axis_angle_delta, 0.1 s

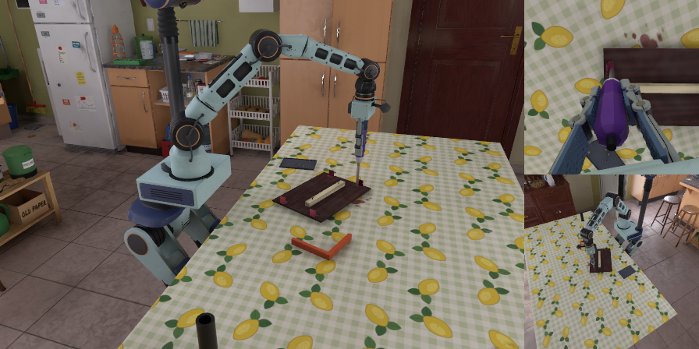R 546 312 168, 0 2 -100, -16 -99 -2, 28. Base. Camera 677 -1083 726, -31 85 -43, 94 33 -3

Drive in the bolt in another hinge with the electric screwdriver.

position: 0.0 0.0 -0.1; gripper: 0.1
base: 0.0 0.0 0.0
